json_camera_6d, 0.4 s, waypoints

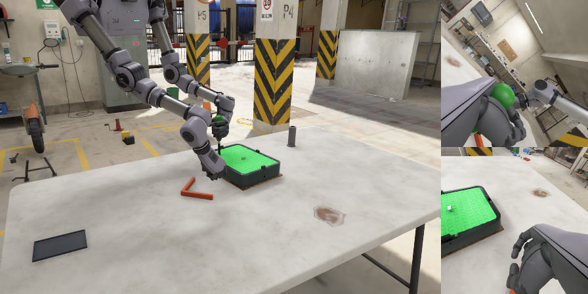R -34 104 1227, -21 65 73, 91 41 -10, 1, tips 16 35 108, 22 58 110, 5 44 74, -11 40 66, -27 38 59. L -51 -80 1298, -72 26 -65, -70 -25 67, 0, tips 15 -22 123, 19 -28 115, 5 -43 76, -11 -39 74, -26 -36 72. Base. Camera 641, -1 -93 -37
{"right": {"position": [-0.034, 0.104, 1.227], "rotation": [0.365, -0.639, 0.677, 0.906, 0.410, -0.101], "gripper": 0.001, "thumb": [0.016, 0.035, 0.108], "index": [0.022, 0.058, 0.110], "middle": [0.005, 0.044, 0.074], "ring": [-0.011, 0.040, 0.066], "little": [-0.027, 0.038, 0.059]}, "left": {"position": [-0.051, -0.080, 1.298], "rotation": [-0.016, -0.934, -0.358, -0.697, -0.246, 0.674], "gripper": 0.000, "thumb": [0.015, -0.022, 0.123], "index": [0.019, -0.028, 0.115], "middle": [0.005, -0.043, 0.076], "ring": [-0.011, -0.039, 0.074], "little": [-0.026, -0.036, 0.072]}, "base": [0.000, 0.000, 0.000]}

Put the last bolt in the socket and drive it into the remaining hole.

{"right": {"position": [-0.033, 0.104, 1.227], "rotation": [0.365, -0.639, 0.678, 0.907, 0.410, -0.102], "gripper": 0.001, "thumb": [0.016, 0.036, 0.108], "index": [0.022, 0.058, 0.110], "middle": [0.005, 0.044, 0.074], "ring": [-0.011, 0.040, 0.065], "little": [-0.027, 0.037, 0.059]}, "left": {"position": [-0.051, -0.080, 1.298], "rotation": [-0.022, -0.932, -0.363, -0.697, -0.246, 0.674], "gripper": 0.000, "thumb": [0.020, -0.040, 0.120], "index": [0.018, -0.013, 0.101], "middle": [0.005, -0.042, 0.073], "ring": [-0.011, -0.041, 0.066], "little": [-0.027, -0.037, 0.059]}, "base": [0.000, 0.000, 0.000]}
